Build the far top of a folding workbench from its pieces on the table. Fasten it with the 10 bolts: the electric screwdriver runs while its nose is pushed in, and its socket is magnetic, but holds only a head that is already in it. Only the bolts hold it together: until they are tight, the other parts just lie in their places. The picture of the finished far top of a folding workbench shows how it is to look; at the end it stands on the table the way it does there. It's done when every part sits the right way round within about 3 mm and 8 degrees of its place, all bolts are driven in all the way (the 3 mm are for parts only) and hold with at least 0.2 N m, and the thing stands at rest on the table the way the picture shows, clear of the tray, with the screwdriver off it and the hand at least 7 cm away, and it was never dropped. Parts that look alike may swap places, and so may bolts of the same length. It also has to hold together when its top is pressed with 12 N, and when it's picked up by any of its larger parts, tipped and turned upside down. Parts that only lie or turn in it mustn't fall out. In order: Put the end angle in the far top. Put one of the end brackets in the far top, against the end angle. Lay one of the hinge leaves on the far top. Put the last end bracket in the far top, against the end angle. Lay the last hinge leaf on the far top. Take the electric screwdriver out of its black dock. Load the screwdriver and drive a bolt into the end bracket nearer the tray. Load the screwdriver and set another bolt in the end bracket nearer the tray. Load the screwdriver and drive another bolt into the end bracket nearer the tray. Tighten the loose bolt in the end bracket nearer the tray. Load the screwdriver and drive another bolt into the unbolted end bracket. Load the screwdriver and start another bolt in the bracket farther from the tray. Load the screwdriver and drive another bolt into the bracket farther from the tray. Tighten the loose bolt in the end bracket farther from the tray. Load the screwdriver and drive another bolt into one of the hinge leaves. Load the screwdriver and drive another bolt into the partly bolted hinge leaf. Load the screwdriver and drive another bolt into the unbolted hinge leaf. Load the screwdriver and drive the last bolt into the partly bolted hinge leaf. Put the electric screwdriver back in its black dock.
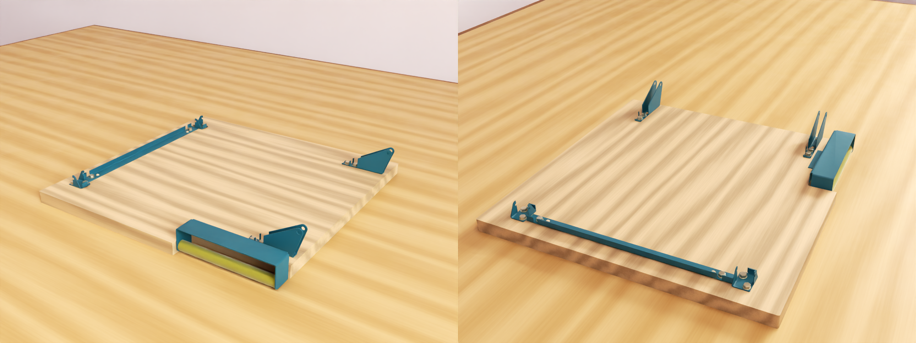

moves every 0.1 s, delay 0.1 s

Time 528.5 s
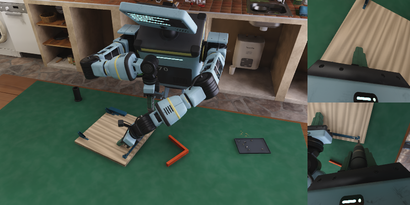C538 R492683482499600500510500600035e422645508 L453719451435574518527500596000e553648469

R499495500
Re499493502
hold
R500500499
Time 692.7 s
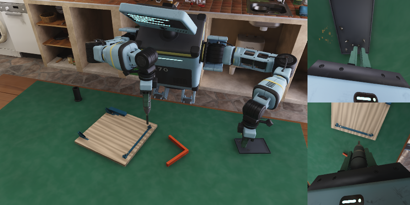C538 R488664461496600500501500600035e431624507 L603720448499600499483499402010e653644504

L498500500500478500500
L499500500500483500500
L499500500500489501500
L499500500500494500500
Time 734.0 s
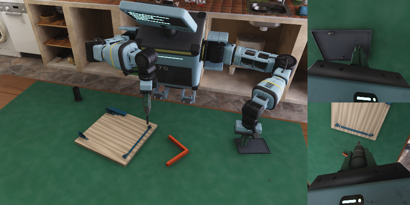C538 R488664461496600500501500600035e430623507 L605724453500600500403500523002e655647508

L501491501
L500486500
L499483499
L499486500
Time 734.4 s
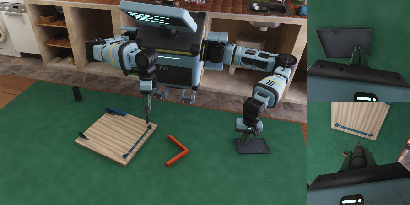C538 R488664461496600500501500600035e430623507 L605719453500600500403500523002e655647509

L500491501
hold
hold
hold
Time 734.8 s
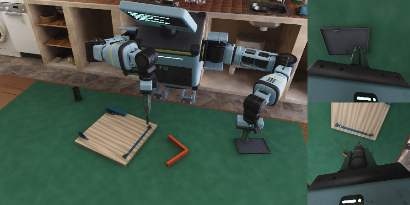C538 R488664461496600500501500600035e430623507 L605716453500600500403500523002e656646510

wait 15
L500497500
R500498500500498500500 L500493500
R500498500500496500500 L497490501500502501500
R500499500500495500500 L491489501501504503500
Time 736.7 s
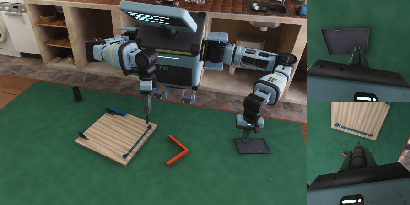C538 R488664461496600500500500600035e430623507 L605714453501600500403501523002e656646510

R501499499500493500500 L481491501502508507500
R501499498500490500500 L468494500502514512500
R501499498500489500500 L457497501502519516500e492496486
R500499499500489500500 L451497502501521518500
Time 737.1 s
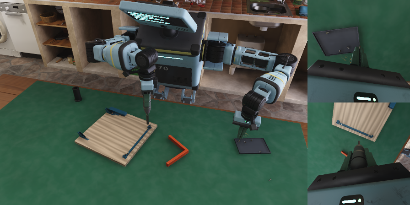C538 R489664460496600500489500599035e431624507 L597711454490599503407490535002e654645508

R500499499500489500500 L448496503499522520500
R500500499500489500500 L446498504498523522500
R501499499500491500500 L444498503496522522500e487502482
R500499499500493500500 L444499501495521522500
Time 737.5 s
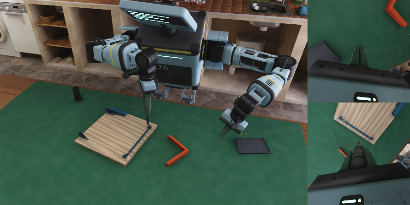C538 R489664460496600499472500596035e431624507 L574709455464593510431466564002e650645500

R500499499500495500500 L445498500493520523500
R500499500500497500500 L448496501492519524500e485510482
R501498501500498500500 L448494502490518524500
R500498501 L446493503489516524500
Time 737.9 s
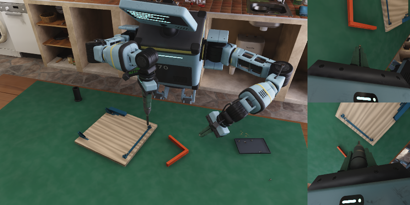C538 R489664459497600499464500593035e431624507 L550709455439577518468456584002e643648491

L445493504488515524500
L447495503487514525500
L448495502486512525500
L448495501485510525500
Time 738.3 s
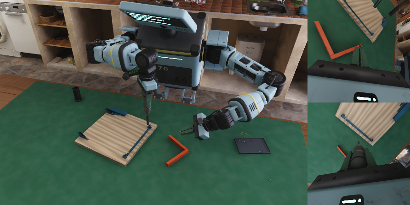C538 R489664459497600499463500593035e431625507 L526706456419555523505467594002e634658484

L449495502485509524500e470536491
L452497504487507521500
L458500505490504515500
L467503507495501508500
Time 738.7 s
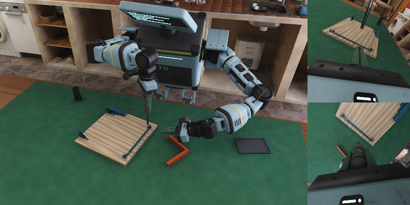C538 R489664459496600499464500593035e431624507 L501704457408527527527496596002e617676479

L475504507
L484504505
L492503503
hold
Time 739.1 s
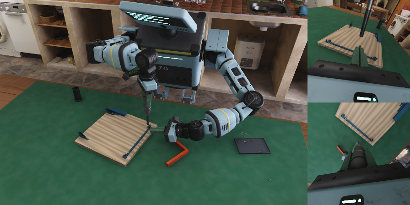C538 R489664459496600499464500593035e431624507 L492705460406524526527500596002e612679478

L499500501
L500500500
L500500500
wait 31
R500500500
R501502499500499500500
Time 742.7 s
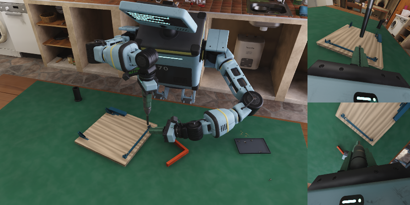C538 R489664459497600499464500593035e431624507 L491705460406524526527500596002e611679478

R502504500
R504505501500499500500
R504506501500499500500
R503507501500498500500
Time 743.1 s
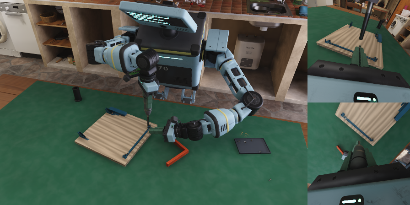C538 R490666459497600499462500593035e432625506 L491705460406524526527500596002e611679478

R502507500
R502506500
R501503500
R500501501
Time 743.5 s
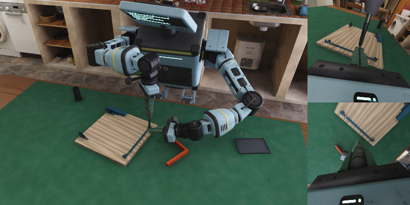C538 R491669459497600499461500592035e432627506 L491705460406524526527500596002e611679478

R499500501
L500499500
R500500500
hold
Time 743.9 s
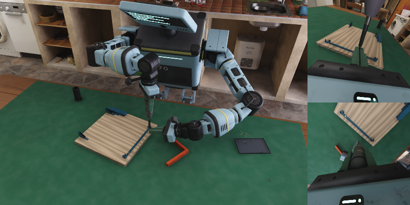C538 R491670460497600499461500592035e431628506 L491705460407524526527500596002e611679478

hold
hold
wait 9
R499500501500499500500
R499500501500495500500
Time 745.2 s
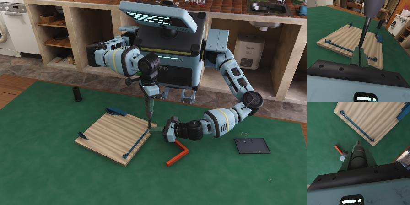C538 R491670460496600499461500592035e432628506 L491705460406524526527500596002e611679478

R499500501500495500500
R500500500500501500500
R500500500501507500500
R500500500501509500500
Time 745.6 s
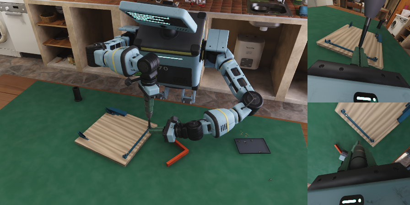C538 R490670460497600498458500591035e431628506 L491705460407524526527500596002e611679478

R500500500500506500500
R500499500500499500500
R501499500500495500500
R501500500500496500500
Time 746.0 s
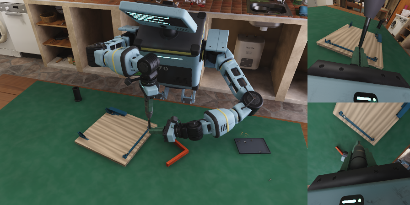C538 R490670460497600499464500593035e431628506 L491705460407524526527500596002e611679478

hold
hold
R500500500500500500500
Re501509498
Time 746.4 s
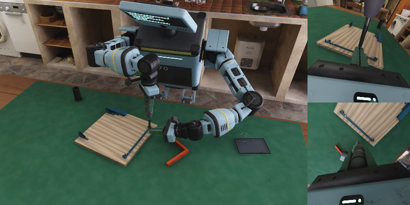C538 R491670460497600499461500592035e431628506 L491705460407524526527500596002e611679478

Le500499500
Re500503499
hold
hold
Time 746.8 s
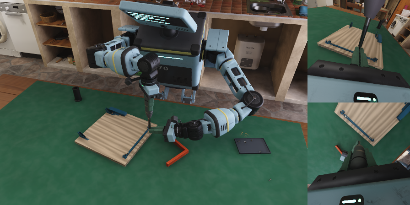C538 R491670460497600499461500592035e431629505 L491705460407524526527500596002e611679478

R500499500
hold
hold
L500500500500500501514
L500500500500500500507
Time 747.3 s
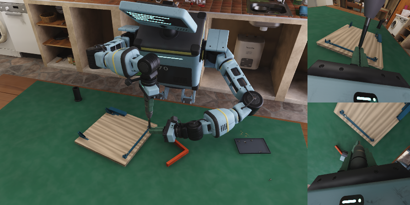C538 R491670460497600499461500592035e431630505 L491705460406524526527500596012e611679478

hold
hold
hold
R500496500
R501491500e501491501
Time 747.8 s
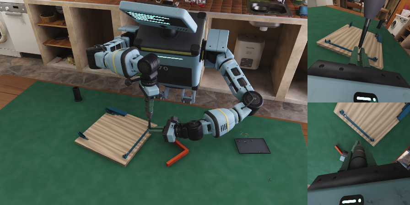C538 R491671460497600499461500592035e431630505 L491705460407524526527500596008e611679478

R501489500e502486502 Le500499500
R500491500
R499495501e501494502
hold
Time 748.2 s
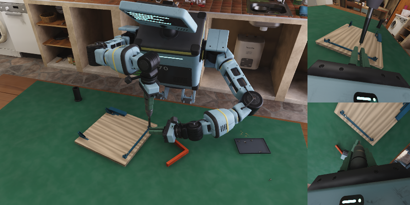C538 R491667460497600499461500592035e432627506 L491705460407524526527500596008e611679478

hold
hold
hold
hold
hold
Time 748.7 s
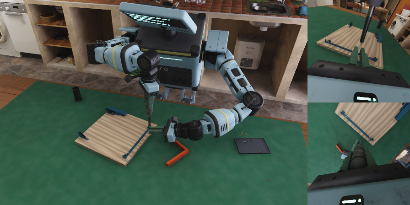C538 R491666460497600499461500592035e432625506 L491705460407524526527500596008e612679477

hold
hold
hold
hold
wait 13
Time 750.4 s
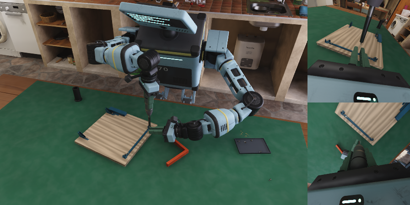C538 R491666460497600499461500592035e432625506 L491705460407524526527500596008e612679477

hold
hold
hold
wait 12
R499500498500501500500 L498501502499501499493
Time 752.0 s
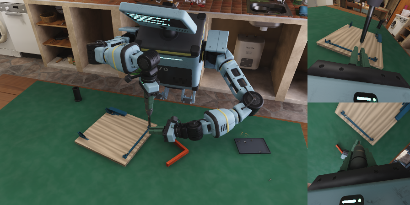C538 R491666460497600499461500592035e432625506 L491705460407524526527500596008e612679477

R496502495500502500500 L494503505497503496500
R490504489500505500500 L487504511494506491500
R483506483500509500500 L480505518490510486500
R476508478500512500500 L474508524488515482500
